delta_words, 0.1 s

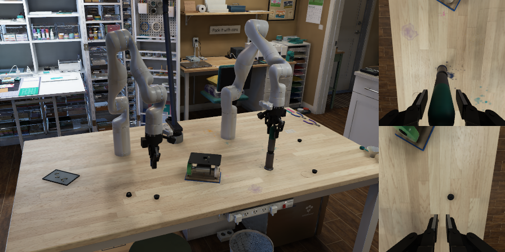R -148 726 1294, -4 100 -2, 35 -1 -94, 15. L 426 683 1538, 0 100 -1, -37 1 93, 53. Camera 891, 0 39 92, 100 -1 0

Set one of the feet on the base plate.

R right 9 down 12 near 6 tipnear 3 tipleft 9 open 23 L up 40 near 1 tipaway 0
